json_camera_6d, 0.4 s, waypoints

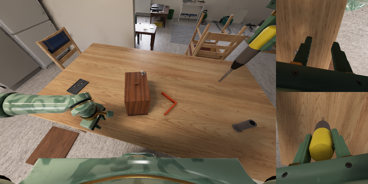R 388 -157 294, -9 59 80, -13 -80 58, 37. L -202 167 499, 0 59 80, -30 77 -56, 39. Base. Head 0 54. Camera 586, 0 -59 -81
{"right": {"position": [0.388, -0.157, 0.294], "rotation": [-0.987, 0.053, -0.151, -0.132, -0.803, 0.580], "gripper": 0.037}, "left": {"position": [-0.202, 0.167, 0.499], "rotation": [0.953, 0.241, -0.183, -0.302, 0.768, -0.565], "gripper": 0.039}, "base": [0.000, 0.000, 0.000], "head": [0.000, 0.941]}

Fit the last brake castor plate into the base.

{"right": {"position": [0.388, -0.158, 0.293], "rotation": [-0.987, 0.052, -0.150, -0.131, -0.801, 0.584], "gripper": 0.000}, "left": {"position": [-0.219, 0.165, 0.507], "rotation": [0.988, 0.055, -0.144, -0.124, 0.838, -0.531], "gripper": 0.035}, "base": [0.000, 0.000, 0.000], "head": [0.000, 0.939]}
